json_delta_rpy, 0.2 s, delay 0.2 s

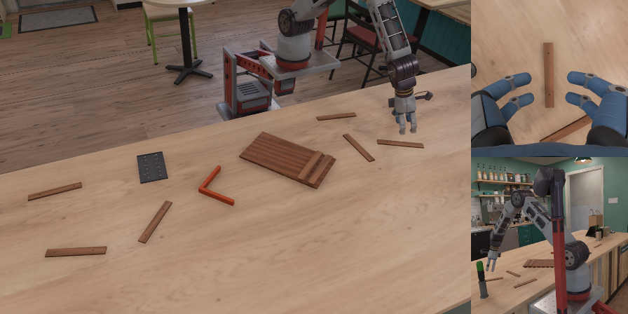R 942 129 83, 16 25 -95, 86 -51 0, 51, tips 18 -33 133, 18 33 133, -18 33 133, -18 -34 133. Base. Camera 1754 -883 928, -70 28 -66, 38 93 0

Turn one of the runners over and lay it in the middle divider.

{"arm": {"position": {"x": -0.5, "y": 0.4, "z": -15.1}, "rotation": {"roll": -4.4, "pitch": 2.7, "yaw": -0.1}, "grip": 0.21, "thumb": {"thumb_x": 0.0, "thumb_y": 7.2, "thumb_z": -4.6}, "index": {"index_x": 0.0, "index_y": -13.0, "index_z": -6.8}, "middle": {"middle_x": 0.0, "middle_y": -13.0, "middle_z": -6.8}, "ring": {"ring_x": 0.0, "ring_y": 12.9, "ring_z": -6.8}}}
